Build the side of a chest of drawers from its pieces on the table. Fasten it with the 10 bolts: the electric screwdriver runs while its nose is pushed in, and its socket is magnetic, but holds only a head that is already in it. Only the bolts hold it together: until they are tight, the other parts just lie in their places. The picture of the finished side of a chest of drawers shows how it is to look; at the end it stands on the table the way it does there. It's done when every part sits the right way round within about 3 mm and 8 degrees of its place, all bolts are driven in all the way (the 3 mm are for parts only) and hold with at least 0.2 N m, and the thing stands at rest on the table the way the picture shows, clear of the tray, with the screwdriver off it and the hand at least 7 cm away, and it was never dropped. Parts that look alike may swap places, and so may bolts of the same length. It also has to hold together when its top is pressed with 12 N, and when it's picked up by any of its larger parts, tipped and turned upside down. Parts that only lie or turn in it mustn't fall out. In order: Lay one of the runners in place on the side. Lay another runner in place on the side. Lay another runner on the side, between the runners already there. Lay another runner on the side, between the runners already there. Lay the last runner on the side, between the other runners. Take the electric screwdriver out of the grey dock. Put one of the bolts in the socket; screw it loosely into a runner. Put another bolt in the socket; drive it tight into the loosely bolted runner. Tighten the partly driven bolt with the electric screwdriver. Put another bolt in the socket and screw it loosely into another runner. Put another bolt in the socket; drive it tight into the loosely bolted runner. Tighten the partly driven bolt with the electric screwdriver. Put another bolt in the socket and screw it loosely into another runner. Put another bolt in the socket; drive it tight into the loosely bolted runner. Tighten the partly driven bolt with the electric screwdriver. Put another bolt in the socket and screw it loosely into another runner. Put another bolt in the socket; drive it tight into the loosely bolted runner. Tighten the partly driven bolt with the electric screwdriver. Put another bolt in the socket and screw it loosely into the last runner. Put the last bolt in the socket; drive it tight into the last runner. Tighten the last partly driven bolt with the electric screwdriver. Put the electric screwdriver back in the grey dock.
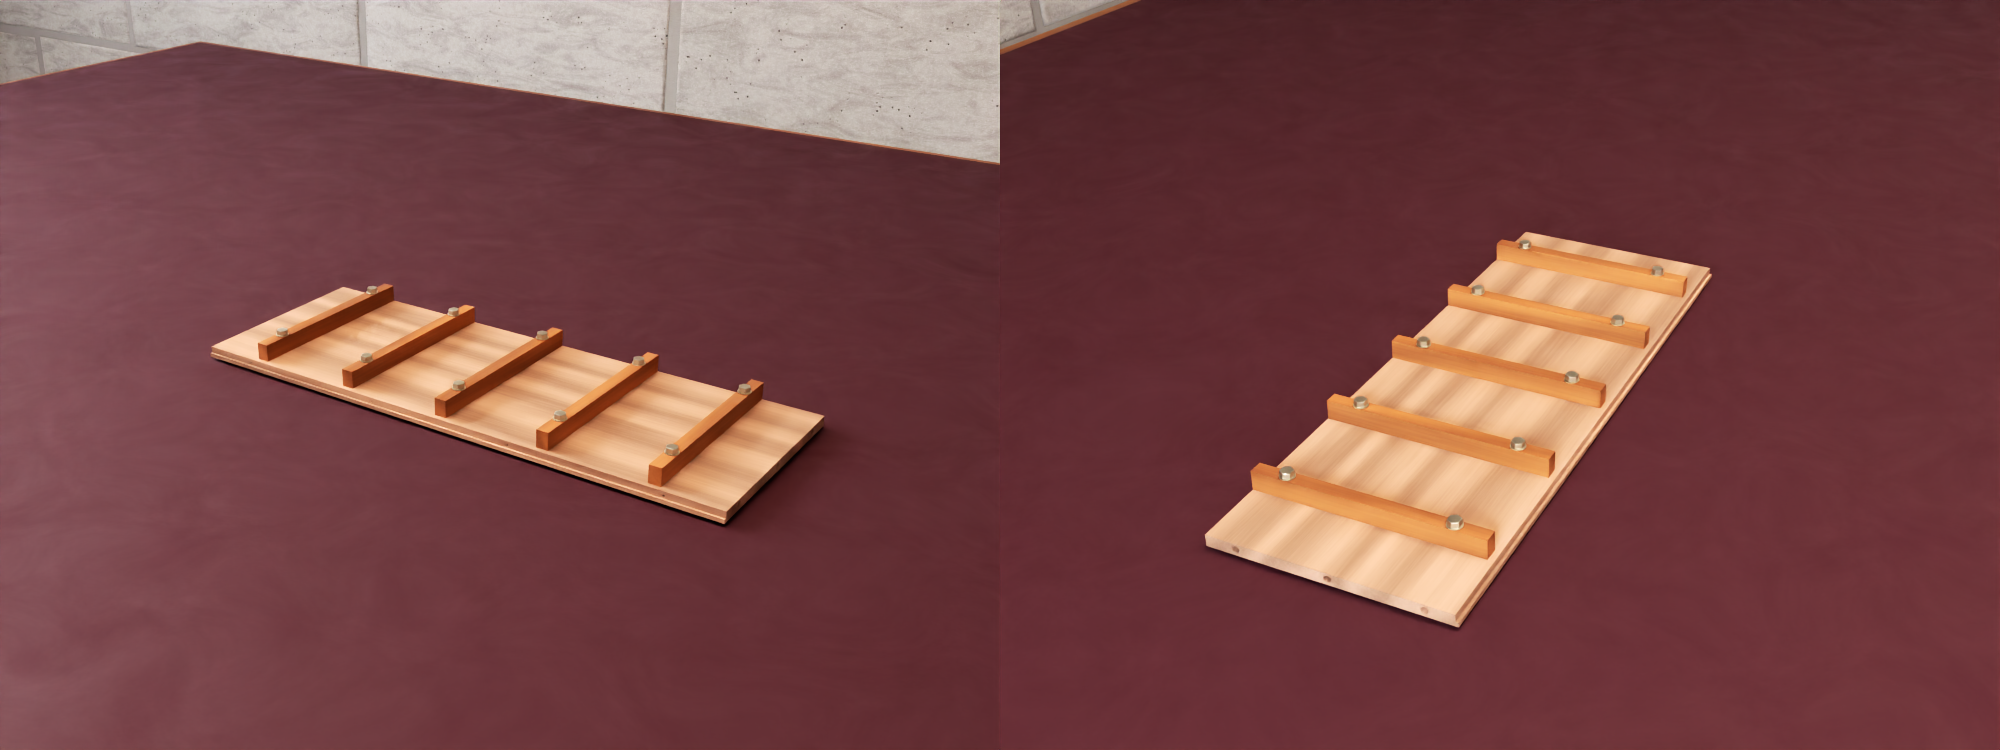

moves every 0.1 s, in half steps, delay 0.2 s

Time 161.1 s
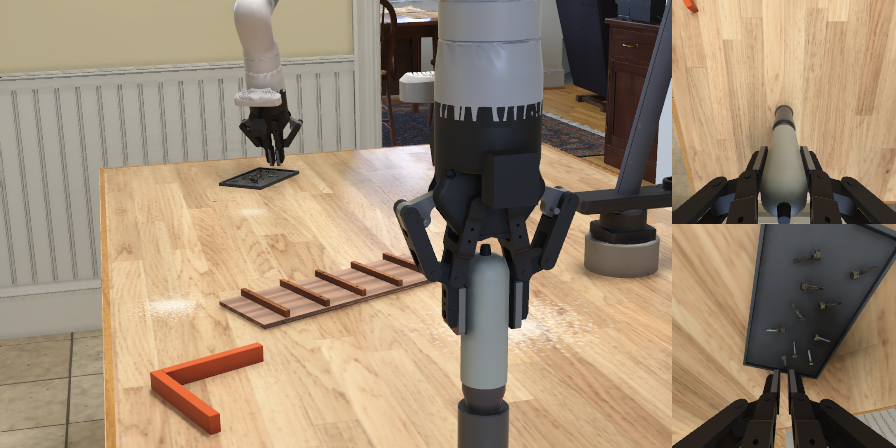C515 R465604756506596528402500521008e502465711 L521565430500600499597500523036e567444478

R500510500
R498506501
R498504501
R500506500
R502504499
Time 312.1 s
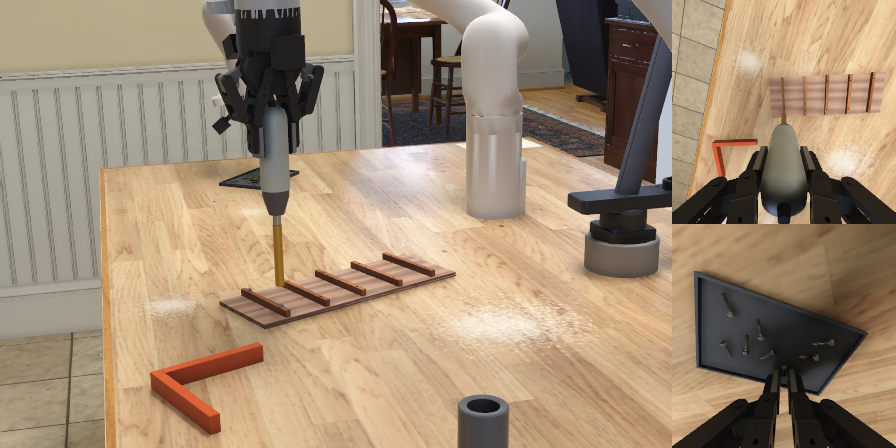C515 R466607744523597496515500599008e487477705 L476555548500600499584500555036e543451513

hold
hold
R502504499500500500495
hold
hold
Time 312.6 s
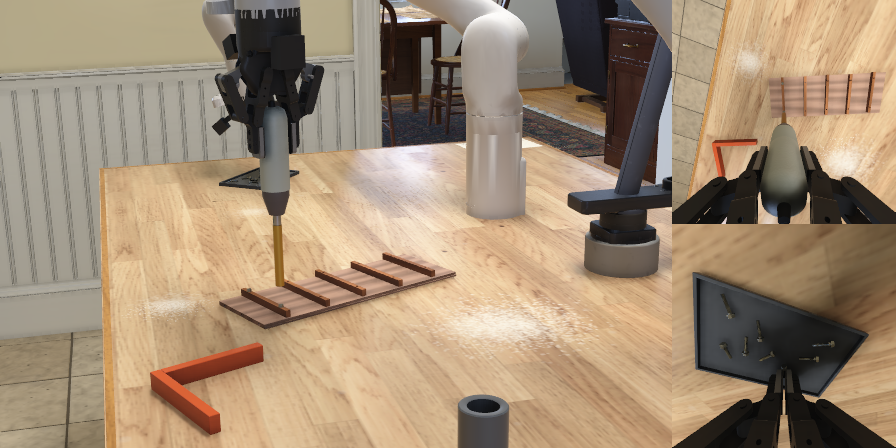C515 R466607744522597497515500599002e487477705 L476556548500600499584500555036e543451513

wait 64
R502496499
R502484499
R499458498
R499434492501496502500
R502430474500490506500
R504440453500482513500
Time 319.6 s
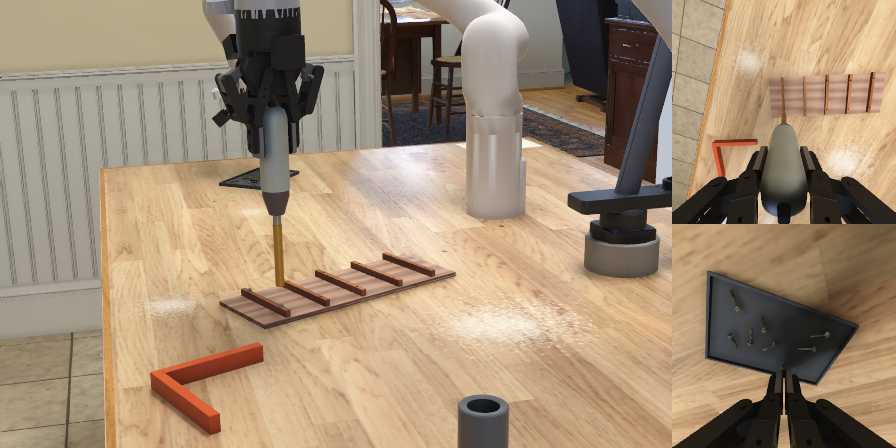C515 R466603743522597497515500599002e489474704 L476556548500600499584500555036e543451513

R506452435501474516500
R507456424500470521500
R509462417499470521500
R508464415499470521500
R510464415496470520500
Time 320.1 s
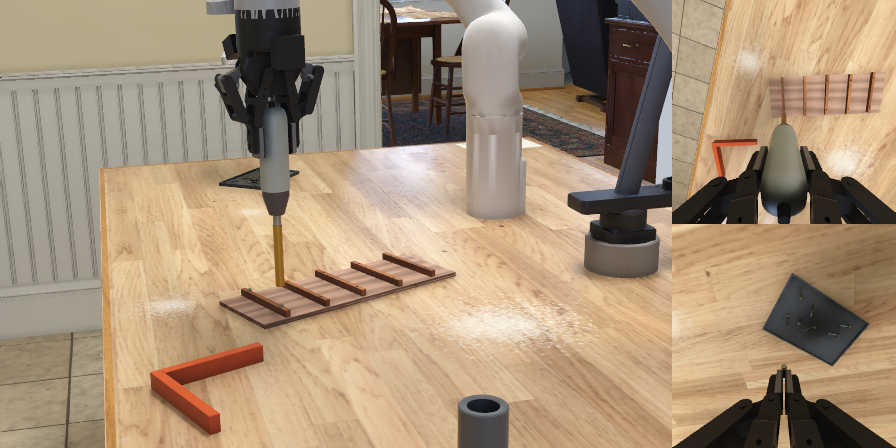C515 R468587728508600500494500600002e504456694 L476556548501600499584500555036e542451513

R508462415494468521500
R508464415492468521500
R509466417492470521500
R509464417490470520500
R508464415489470518500
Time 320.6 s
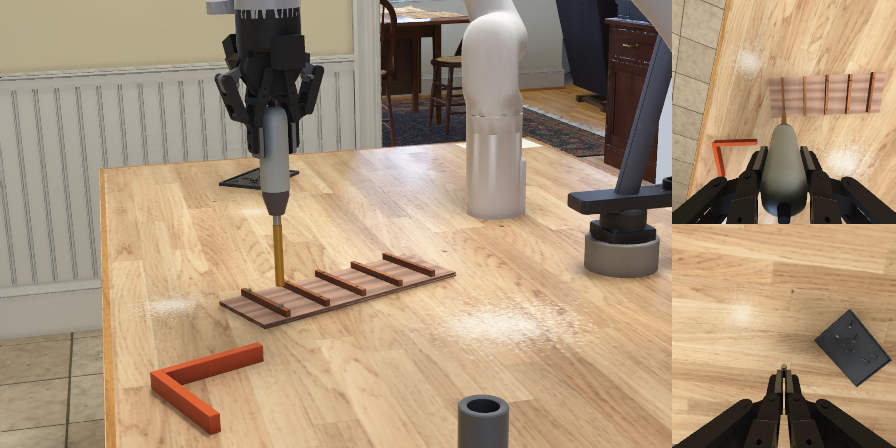C515 R470578705489599496465500594002e525443685 L476556548501600499584500555036e543451513

R508464415487468519500
R508466415487468519500
R508464415485470518500
R508464415484470516500
R508468415482468516500
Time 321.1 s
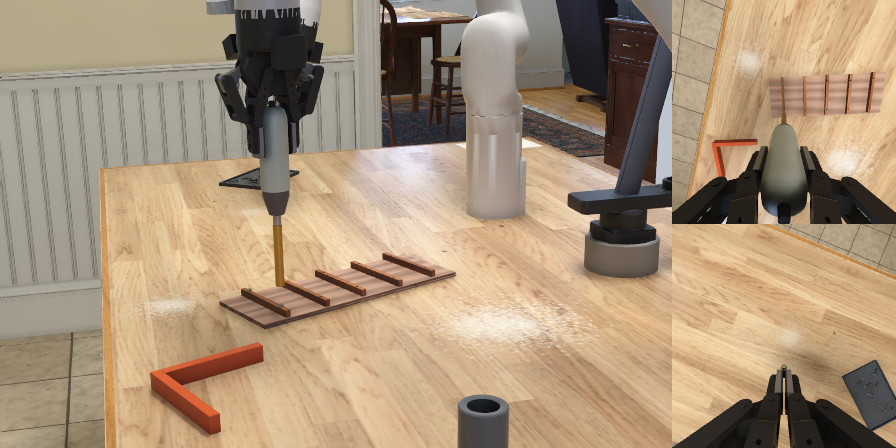C515 R472569684476595483441499581002e544437679 L476556548501600499584500555036e543451513

R510474415482468514500
R508488415482468514500 L503496501501496502500
R508506413481468512500e482504529 L503494501501492502500
R508522415478470511500e464512558 L508492504500486500500
R509530417478470511500 L513492506499478498500
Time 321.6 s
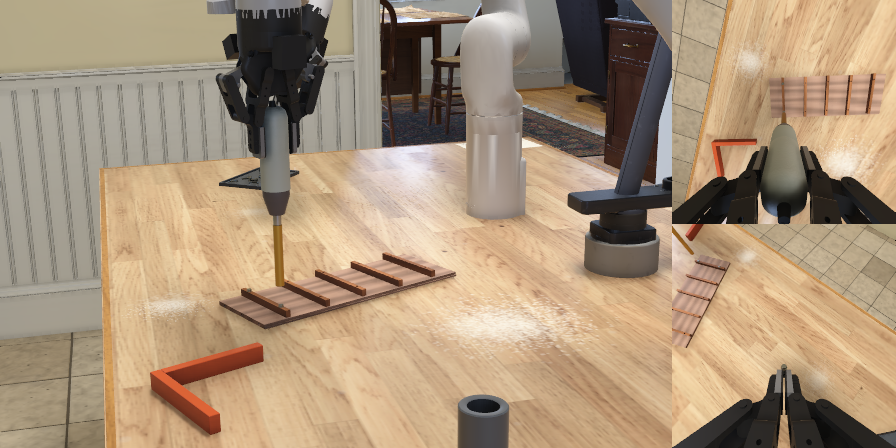C515 R475562659471587460419499558002e552436676 L476555548500600500583500556036e543451513

R509532417478470511500e435526584 L515490508500472500500
R508534415478470509500 L516488510500468500500
R508534415477470507500 L518486511500464500500
R510534415477468506500 L518486511500464500500
R513534416478468505500 L516486510500464500500
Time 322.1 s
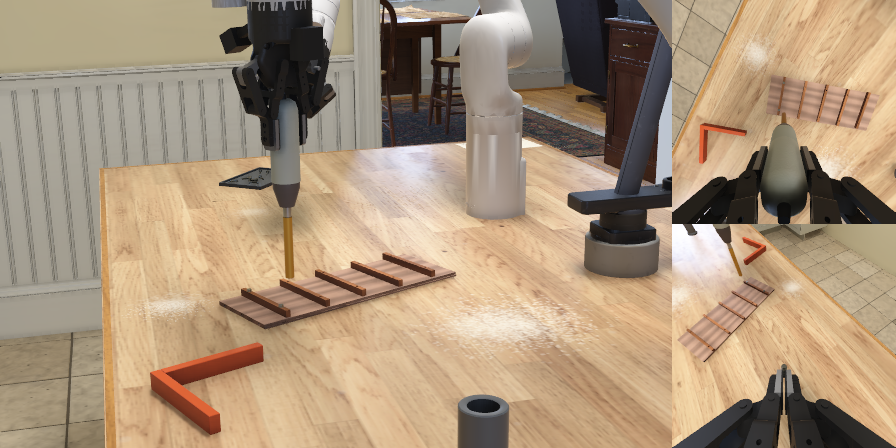C515 R477571637478575437406500533002e537442694 L480553550500600500567500575036e546449515

R510534415478470503500 L516488512500464500500
R510536415477470501500 L518488511500464500500
R512536414477470501500 L518488511500464500500
R512536414477468501500 L516486510500464500500
R513536416477468499500 L518488511500466500500
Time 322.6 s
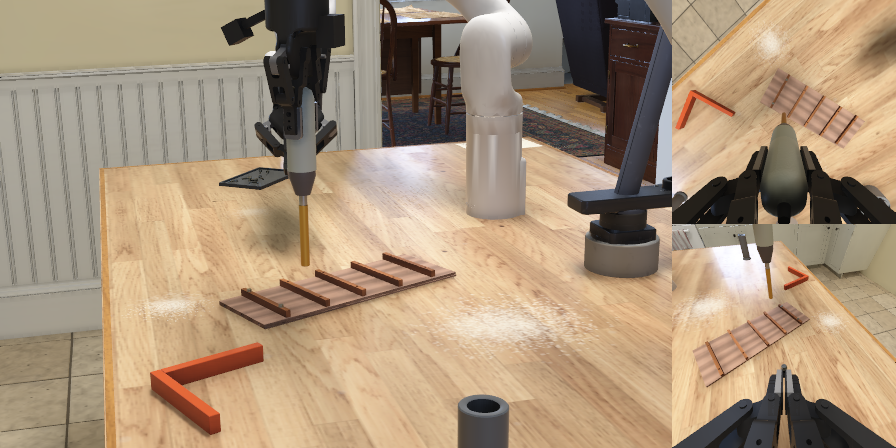C515 R480579616495562421400500507002e508462713 L484551552500600500540500591036e551447518

R513536416478470497500e396602471 L518488511500466500500
R513536416479470494500 L516486512500464500500
R513536416479470494500 L516486512499464498500
R515536417482472495500 L516488512499466498500
R520530418486480496500 L516488510498468501500
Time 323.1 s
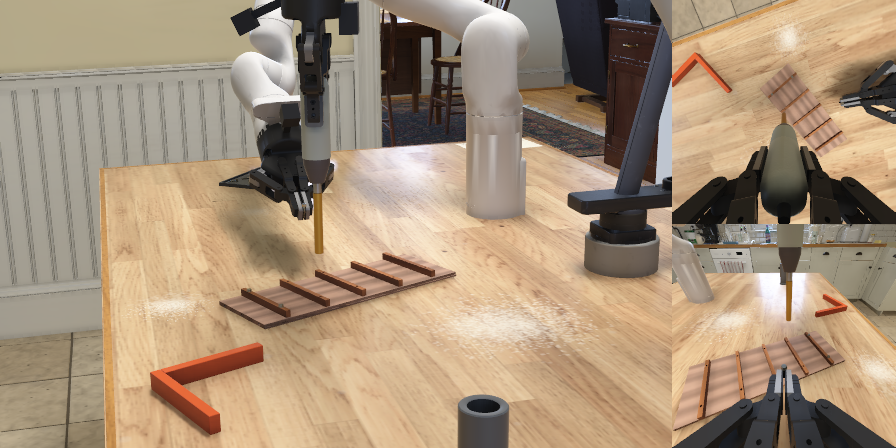C515 R484590591523542412403500474002e479491710 L489547555500600500504500600036e556445520

R524522419493490498500 L513488508500472500500
R527514428497496499500e471538450 L511494507500478500500
R525506441 L508500504500482500500
R516502459 L506504504500488500500
R510498474 L503504501
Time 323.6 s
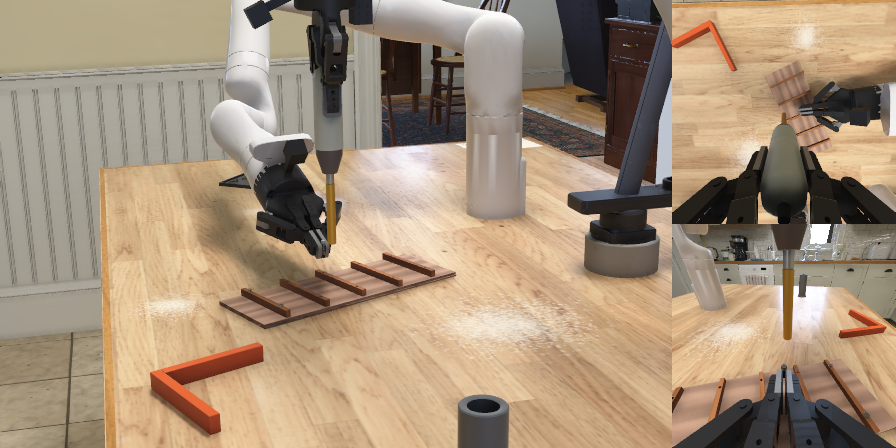C515 R489596571537533413408500461002e464510693 L493545557501600500480500598036e559444522

R504498486 L503504501500498500500
R503498495 L502502499
hold
hold
hold
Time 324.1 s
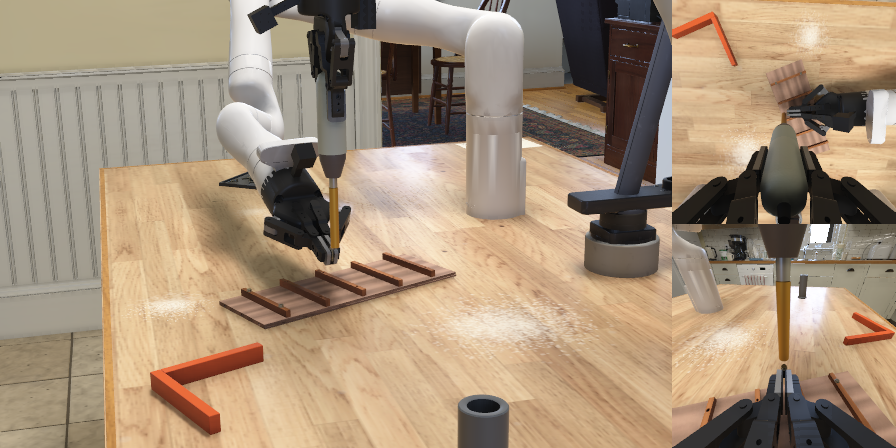C515 R492596564536533413408500462002e462512689 L494547558501600500474500596036e560443522

R500500500
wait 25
L501498502
L499496504
L496496508
L496496508
L498498507
L496498508
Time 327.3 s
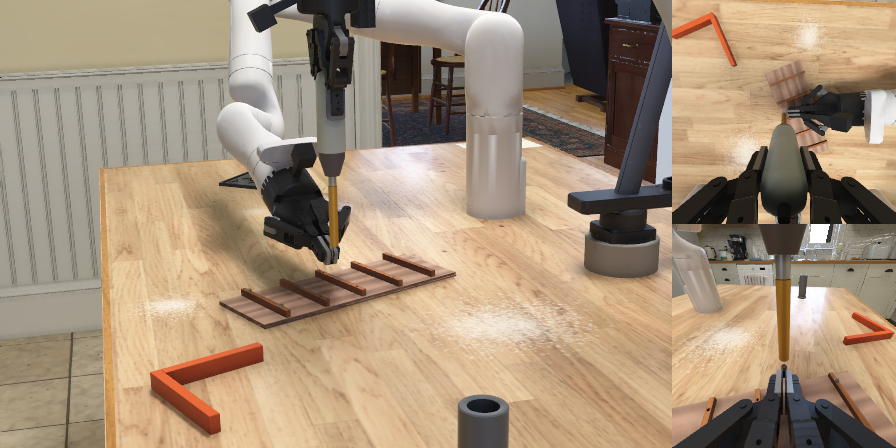C515 R492596564536533413408500462002e462512689 L494547558500600500474500596036e560444522

L496498508
R500498500 L497500505
L499500503
L500502500
hold
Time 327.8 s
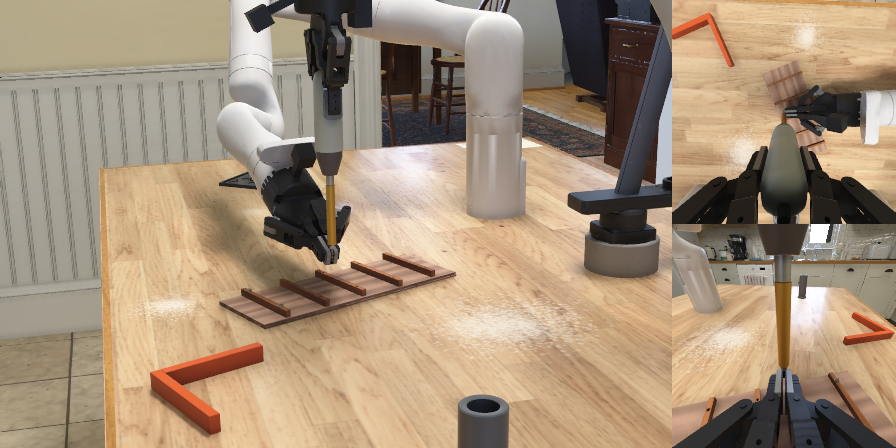C515 R492596564536533413408500462002e462512689 L493547560501600500474500596036e558444523

R500500500 L500500500
L500500500
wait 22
L500500500500508500500
L502500499500520500500
L502500499500528500500
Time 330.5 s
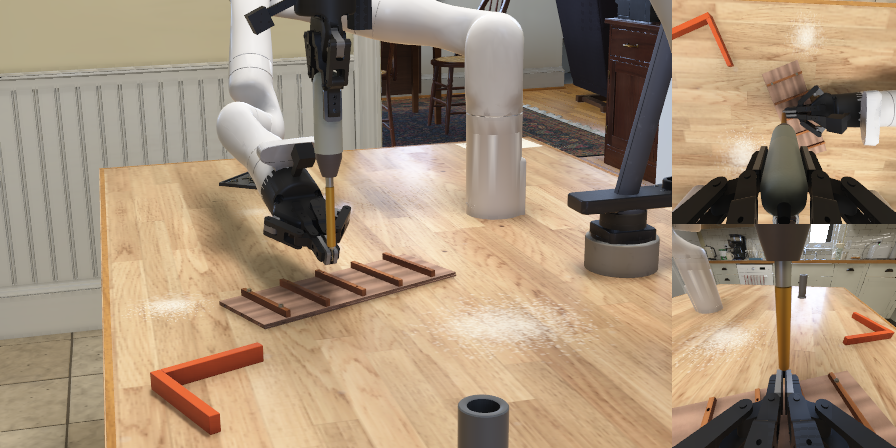C515 R492596564536534413408500462002e462512689 L493547560500600500474500596036e558444523

L500500500500532500500
L500500500500532500500
L500500500500532500500
L500500500500532500500
L499500498500530500500
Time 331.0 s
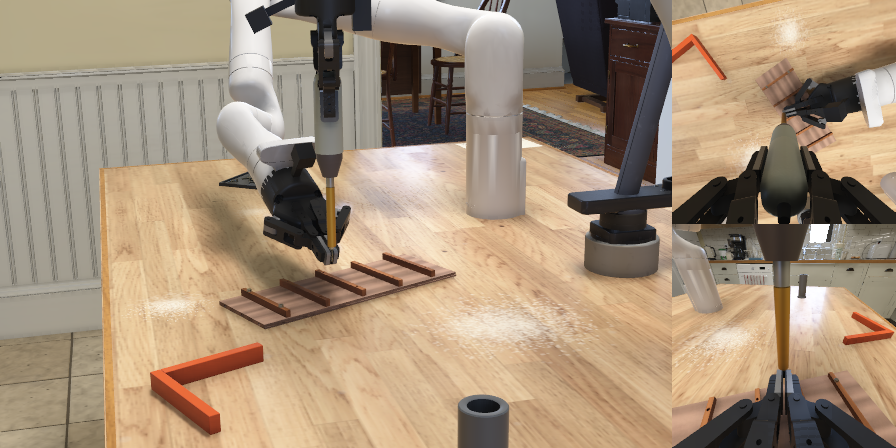C515 R492596564536534413408500462002e462512689 L493547560500600500496500600036e558444522

L500500500500530500500
L500500500500532500500
L498500501500532500500
L498500501500532500500
L500500500500532500500
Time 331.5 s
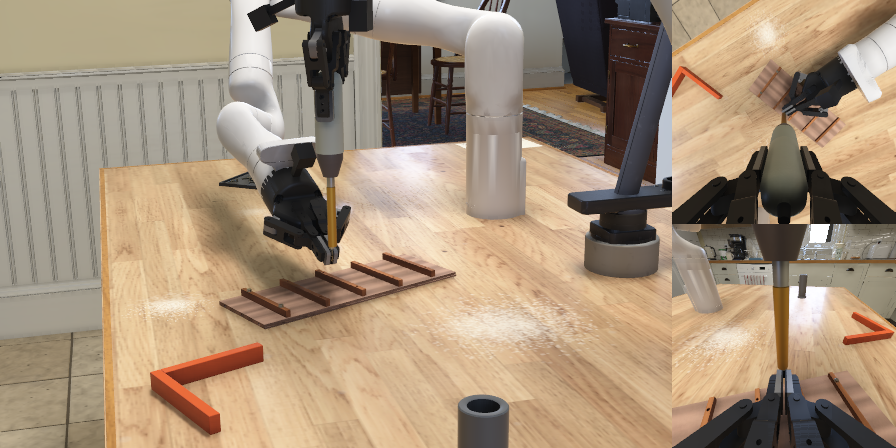C515 R492596564536534413408500462002e462512689 L493547561501600499528500596036e557445521

L501498502503532501500
L500496500502530499500
L501496502502530499500
L501498502500532500500
L500498500502532499500
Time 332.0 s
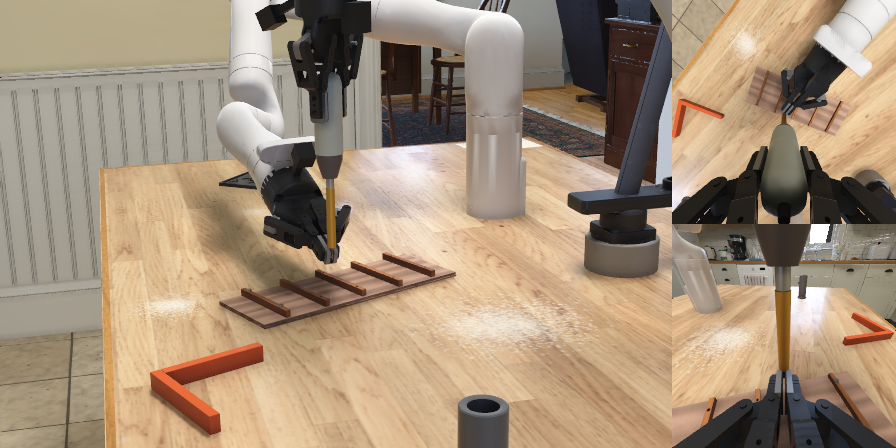C515 R492596564536533413408500462002e462512689 L492548561500600499555500583036e555445519

L500498500502532499500
L500498500502532499500
L501496502502532499500
L500498500502530499500
L500498500502520499500
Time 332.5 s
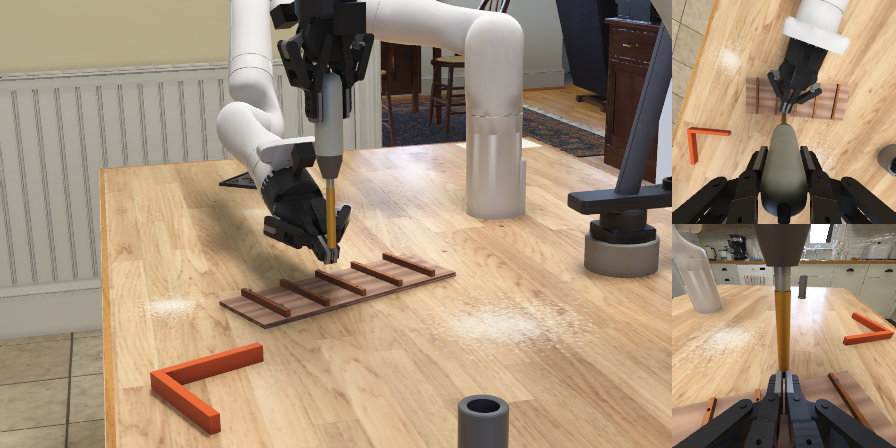C515 R492596564536533413408500462002e462512689 L493548561500600499578501563036e555445517

L501498502502500499500
L500498500501490497500
hold
L501498502502498499500
hold
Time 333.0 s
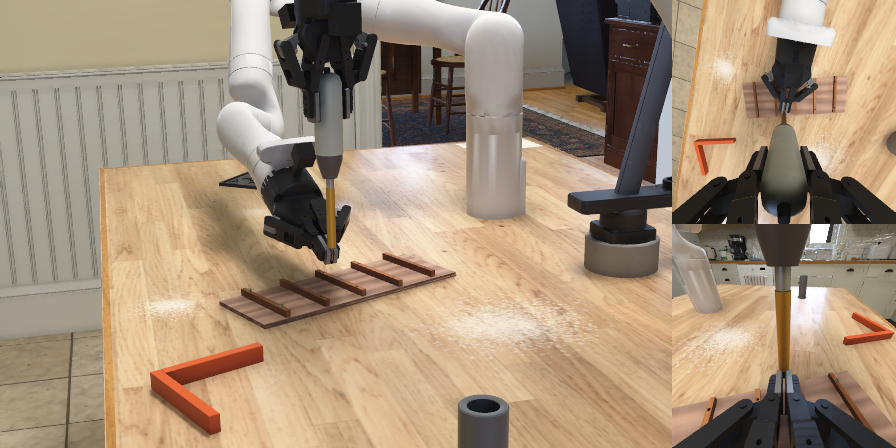C515 R492596564536533413408500462002e462512689 L492548561500600499584500554036e554445516

hold
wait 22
R500502500500500500514
R500502500500500500504
hold
hold
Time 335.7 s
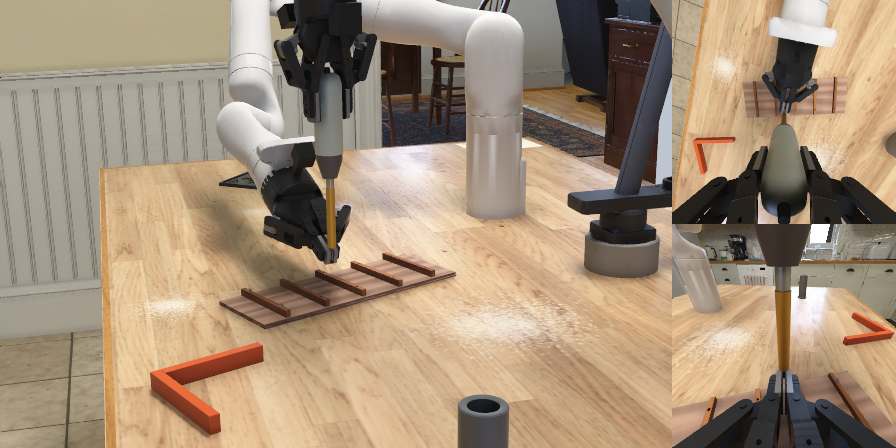C515 R492596565536533413408500462002e462512689 L492548561500600499584500555036e554445517

hold
L499498498498500501500
hold
R498502507 L500494500
R495504512503500501500 L500492500
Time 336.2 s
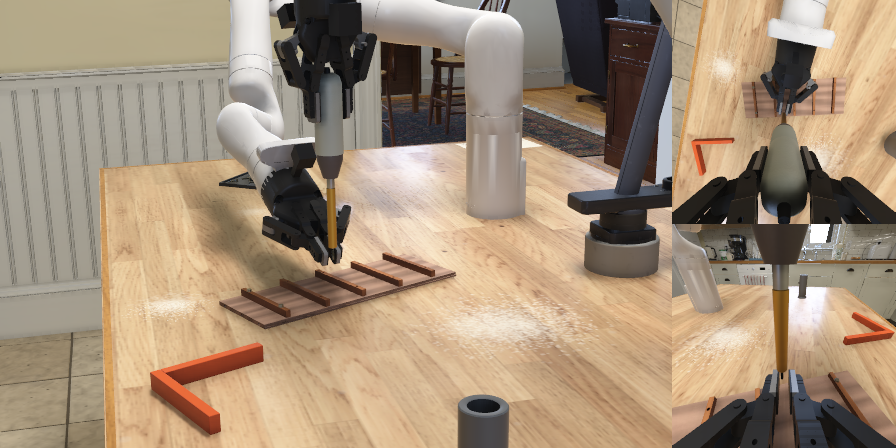C515 R492596564536533413408500462010e462513689 L492548561500600500584500555036e554445516

R492508515510500505500 L500492500
R495512512520500508500
R498516507527500512500
R503518501533500512500
R502516499534500514500
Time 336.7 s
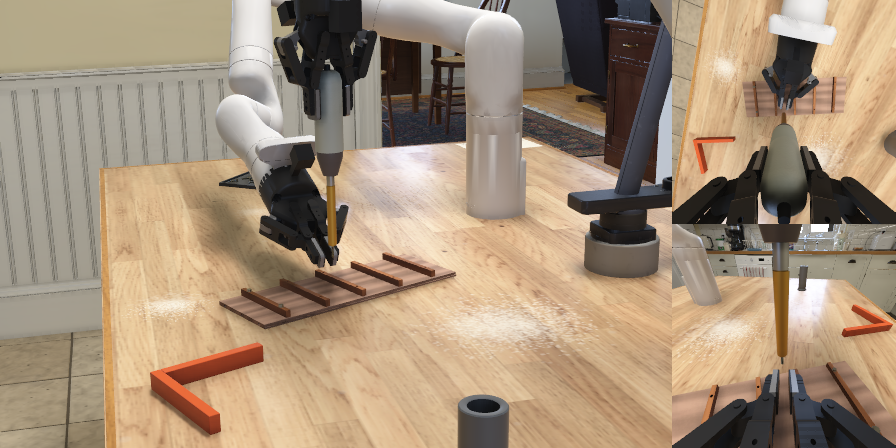C515 R491598567535541416408500462010e464506687 L493547561500600500584500555036e554445516

R501516502532500513500
R499520503522500510500 L496502495
R500522500512500505500 L492508488
R500520500505500503500 L486516475
R500514500 L483520472
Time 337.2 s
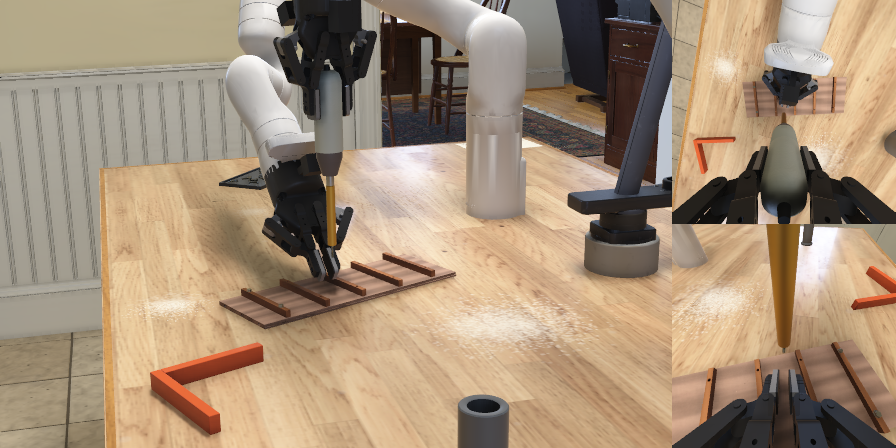C515 R491603568529565430408500462010e471486669 L492547561500600500584500555036e554445516

R500510500 L484526482
R500508500 L491528497
R498508501 L498528501
R499510503e498504492 L501522502
L501514502
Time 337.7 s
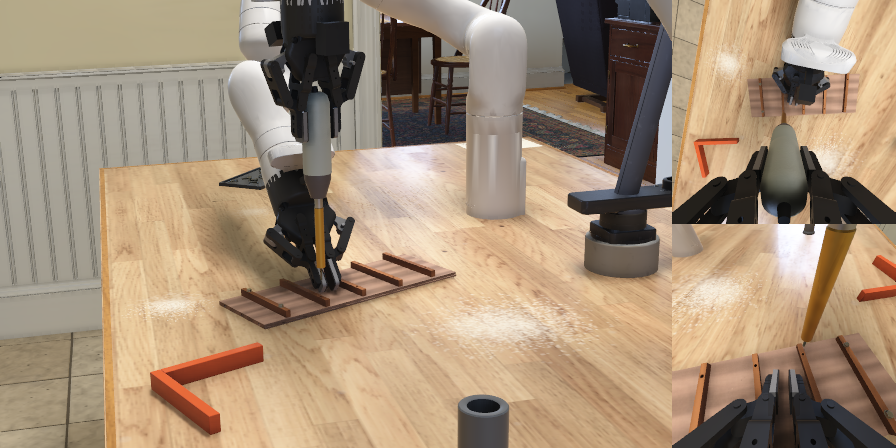C515 R491606568528567431408500462010e470487667 L489554557501600500584500555036e550447515

L498506501
hold
hold
hold
hold
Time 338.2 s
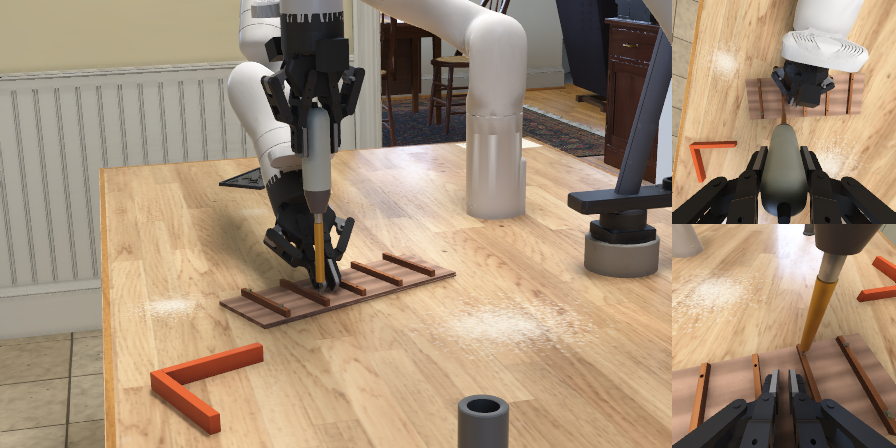C515 R491606568529566431408500462010e471487667 L488558557500600500584500555036e549447516

hold
hold
hold
hold
hold
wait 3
